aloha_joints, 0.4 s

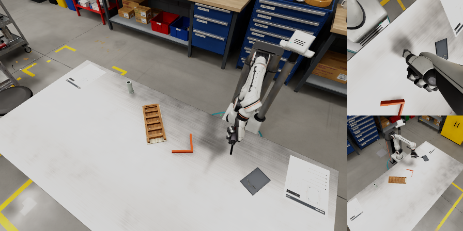R joints -8 -20 113 -34 86 -113, 444 -35 850, 27 -68 -68, 6 71 -70, 0, tips 79 141 111, 31 54 86, 7 51 77, -17 53 68, -39 54 86. Torso joints 179. Base. Camera 1151 51 1847, -54 -32 -78, -51 86 0
[-0.146, -0.341, 1.980, -0.600, 1.509, -1.968, 0.00, 0.079, 0.141, 0.111, 0.031, 0.054, 0.086, 0.007, 0.051, 0.077, -0.017, 0.053, 0.068, -0.039, 0.054, 0.086, 0.179, 0.000, 0.000, 0.000]

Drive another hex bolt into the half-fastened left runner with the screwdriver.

[-0.315, -0.232, 1.892, -0.700, 1.492, -2.046, 0.00, 0.079, 0.142, 0.110, 0.031, 0.057, 0.083, 0.008, 0.054, 0.078, -0.017, 0.053, 0.067, -0.039, 0.056, 0.084, 0.179, 0.000, 0.000, 0.000]
